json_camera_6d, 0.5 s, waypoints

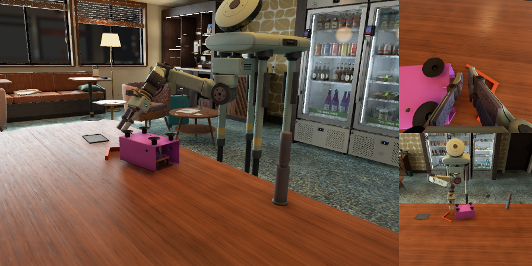R -310 -23 1293, -48 83 -28, -71 -19 67, 11. Base. Camera 419, 2 -97 -24
{"arm": {"position": [-0.310, -0.023, 1.293], "rotation": [-0.508, -0.523, -0.685, -0.714, -0.190, 0.674], "gripper": 0.011}, "base": [0.000, 0.000, 0.000]}

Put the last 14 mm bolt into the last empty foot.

{"arm": {"position": [-0.313, -0.016, 1.297], "rotation": [-0.087, -0.694, -0.714, -0.981, -0.066, 0.184], "gripper": 0.011}, "base": [0.000, 0.000, 0.000]}
